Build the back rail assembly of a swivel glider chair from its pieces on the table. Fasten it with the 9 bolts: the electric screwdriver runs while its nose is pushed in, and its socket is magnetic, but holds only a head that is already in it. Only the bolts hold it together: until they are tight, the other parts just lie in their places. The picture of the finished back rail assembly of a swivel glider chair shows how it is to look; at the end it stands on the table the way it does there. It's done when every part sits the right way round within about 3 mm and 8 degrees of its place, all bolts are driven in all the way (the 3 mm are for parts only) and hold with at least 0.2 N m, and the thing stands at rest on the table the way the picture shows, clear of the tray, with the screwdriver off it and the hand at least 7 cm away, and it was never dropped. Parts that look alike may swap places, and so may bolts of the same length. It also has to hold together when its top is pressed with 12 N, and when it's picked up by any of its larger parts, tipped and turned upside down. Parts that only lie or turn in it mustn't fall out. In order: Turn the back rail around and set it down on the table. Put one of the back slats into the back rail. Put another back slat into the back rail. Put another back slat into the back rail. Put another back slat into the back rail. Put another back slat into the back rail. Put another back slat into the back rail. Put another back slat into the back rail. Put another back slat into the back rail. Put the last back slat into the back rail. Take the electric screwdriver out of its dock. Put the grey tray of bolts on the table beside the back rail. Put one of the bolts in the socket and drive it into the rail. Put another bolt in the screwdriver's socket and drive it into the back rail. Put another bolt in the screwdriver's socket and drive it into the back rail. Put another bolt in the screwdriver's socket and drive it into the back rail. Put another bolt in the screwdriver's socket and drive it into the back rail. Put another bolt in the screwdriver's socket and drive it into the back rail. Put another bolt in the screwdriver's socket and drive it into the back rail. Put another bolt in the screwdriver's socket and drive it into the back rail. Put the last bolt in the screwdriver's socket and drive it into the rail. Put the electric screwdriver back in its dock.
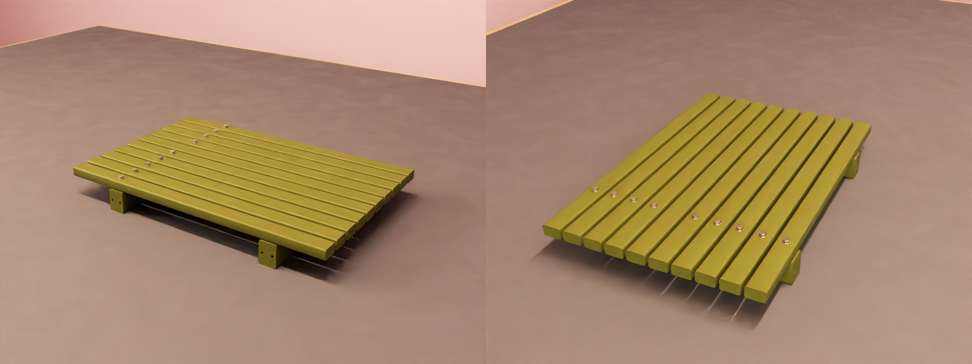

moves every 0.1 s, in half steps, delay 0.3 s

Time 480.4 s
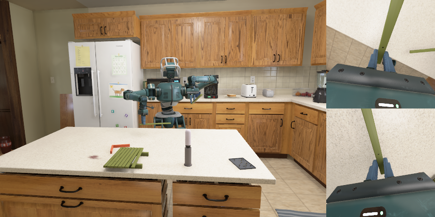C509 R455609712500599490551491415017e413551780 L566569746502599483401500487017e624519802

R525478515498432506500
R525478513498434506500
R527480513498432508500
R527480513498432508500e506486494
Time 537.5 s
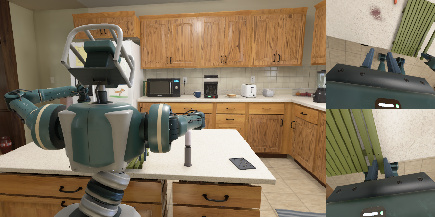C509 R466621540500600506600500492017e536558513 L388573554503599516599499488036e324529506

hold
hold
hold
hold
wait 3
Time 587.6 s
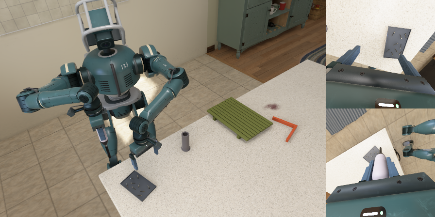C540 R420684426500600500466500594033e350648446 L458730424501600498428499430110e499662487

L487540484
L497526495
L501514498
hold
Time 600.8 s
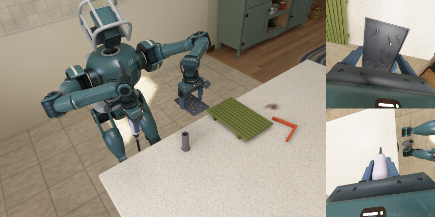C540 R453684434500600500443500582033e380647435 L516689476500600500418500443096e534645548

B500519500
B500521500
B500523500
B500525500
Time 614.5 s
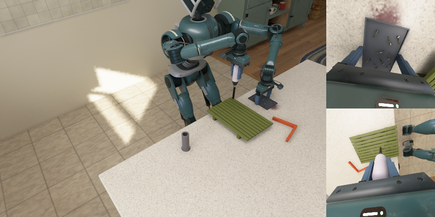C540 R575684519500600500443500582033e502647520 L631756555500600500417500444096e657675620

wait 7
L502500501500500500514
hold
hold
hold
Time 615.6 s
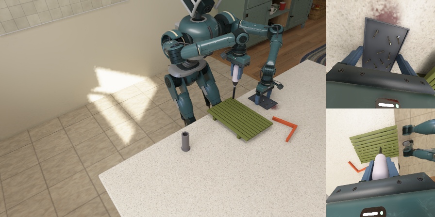C540 R576684519500600500443500582033e503647520 L632756555500600500417500444096e657675620

L499498502
L499490502
L499478502
L500460503
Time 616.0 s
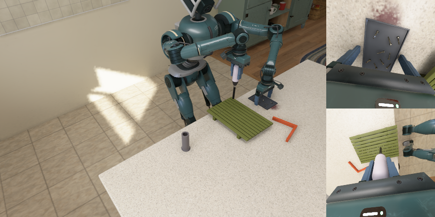C540 R575684519500600500443500582033e503647520 L632756555500600500417500444110e657675621

L500444503
L500432500
L500432500
L500442500
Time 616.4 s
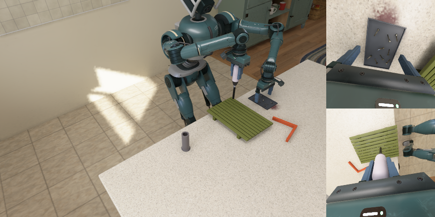C540 R575684519500600500443500582033e503647520 L632749555500600500417500444110e658672622

L500464500
L500482500
hold
hold
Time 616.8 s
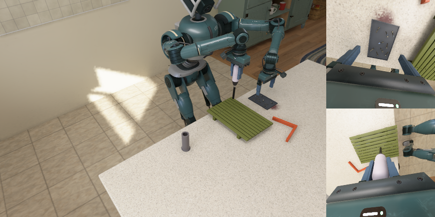C540 R575684519500600500443500582033e503647520 L632736555500600500417500444110e659666624

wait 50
L500500500500500500460
L500500500500492500460
L500502500500482500460
L500504503500466500460
L500506503500450500460
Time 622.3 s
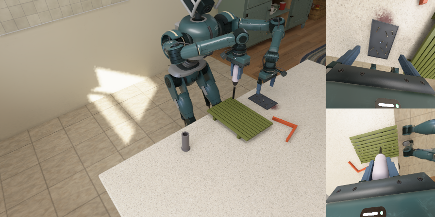C540 R575684519500600500443500582033e503647520 L632735555500600500417500444108e659665624

L502508504498438499460e500496503
L502508504498434499460
L503506503500434500460
L504506501500434500460
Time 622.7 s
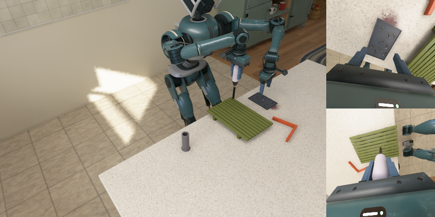C540 R575684519500600500443500582033e503647520 L632736555500600500434500425072e659665624

L503508503500434500465
L503508503500434500500
L502508504500432500500
L502508504500434500500e502496504
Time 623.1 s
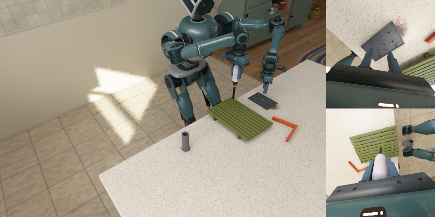C540 R575684519500600500443500582033e503647520 L633737556500600500479500402036e659665624

L502508504498434499500
L502508504498432499500
L502510504500432500500
L503508503499434502500
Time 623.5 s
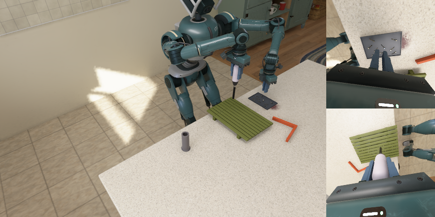C540 R575684519500600500443500582033e503647520 L633739557500600501529501404010e659666625

L503510503499436502500
L502512504500438500500
L500520503500448500500e498502496
L500528503500462500500
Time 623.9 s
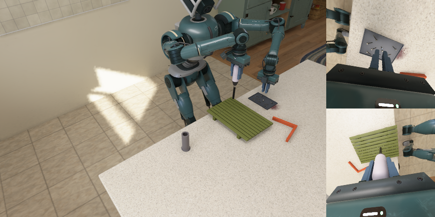C540 R575684519500600500443500582033e503647520 L634741558500600500573500431010e659666625

L500528500500480500500
L500524500
L500512500
L499504502500500500500
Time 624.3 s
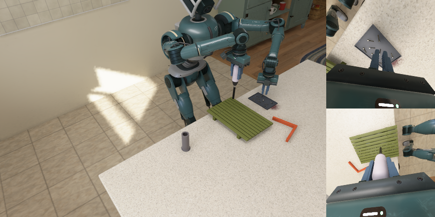C540 R575684519500600500443500582033e503647520 L634746558500600500594500465010e659667625

hold
hold
hold
hold
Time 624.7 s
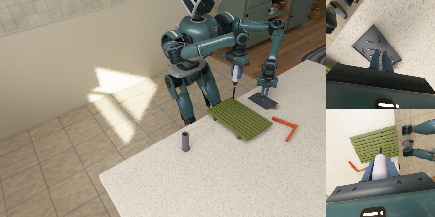C540 R575684519500600500443500582033e503647520 L634749559500600500595500468010e659669624

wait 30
L500502497
L498504493500502500500
L496506492500504500500
L496506492
L496506492500504500500
L496506492
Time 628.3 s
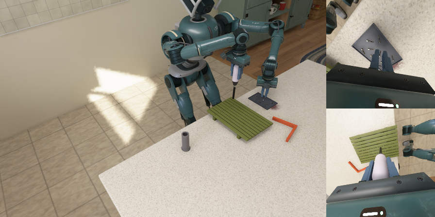C540 R575684519500600500443500582033e503647520 L633750558500600500594500466010e659669624

L498508493500502500500
L501510496
L501510498
L500510500
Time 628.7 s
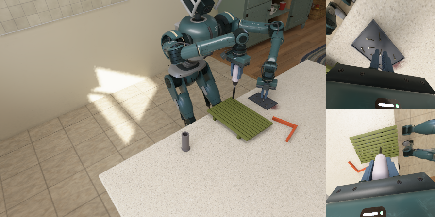C540 R575684519500600500443500582033e503647520 L633751556500600501593500464010e658670622

L500510500
L500510500
L502510501
L502510501
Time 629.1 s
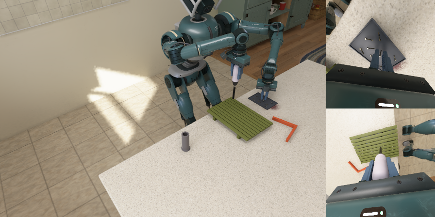C540 R575684519500600500443500582033e503647520 L633753555500600501593501464010e657672621

L500508500
L500506500
L500506500
L500500500
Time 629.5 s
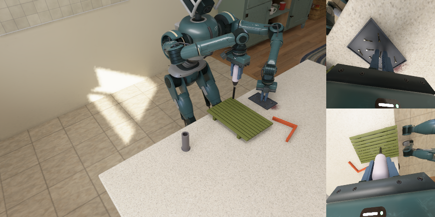C540 R575684519500600500443500582033e503647520 L633756555500600500593500464010e657673621

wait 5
L500500503500500500490
hold
hold
L500500500
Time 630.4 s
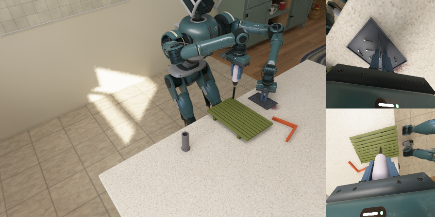C540 R575684519500600500443500582033e503647520 L633756555500600500593500464010e657673621

hold
L500490500
L498478499
L498460499
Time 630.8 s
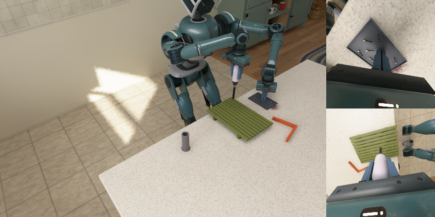C540 R575684519500600500443500582033e503647520 L633756556500600500593500464002e657673621

L498446499
L501456498
L500484500
hold
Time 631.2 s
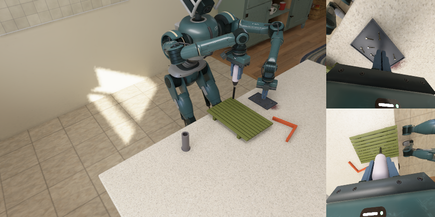C540 R575684519500600500443500582033e503647520 L633749555500600500593500464002e658671621

hold
hold
hold
hold
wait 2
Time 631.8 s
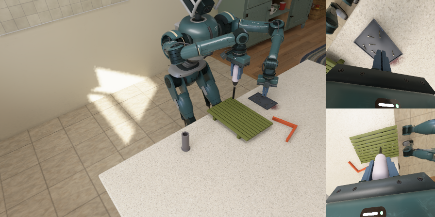C540 R575684519500600500443500582033e503647520 L633746555500600501593500464002e658668622

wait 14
R506500505 L497498497496502505500
R517504514 L489498494491506511500
R535508529 L476496488482512522500
R555514546 L463494482472518534500
R566518555 L457492480464522543500
R568518556 L454490477459524546500
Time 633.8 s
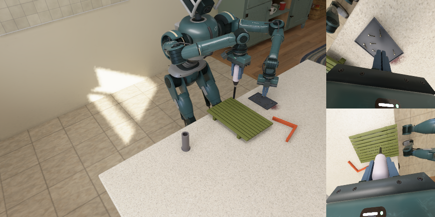C540 R577685520500600500443500582033e504647520 L632745555496600497592503462002e659669624

R558514546 L451486475456524547500
R543508533500500497500 L448484475453522544500
R524504518 L451484477451518543500
L451482477450518541500
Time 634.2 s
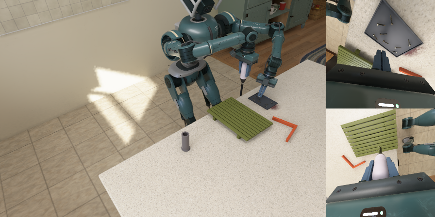C540 R590689531499600500443500582033e517647523 L623744550465591476582517445002e663677633

R502498501 L454480477447516539500
L454480477445512538500
L455480478449510536500
L457480477456506531500
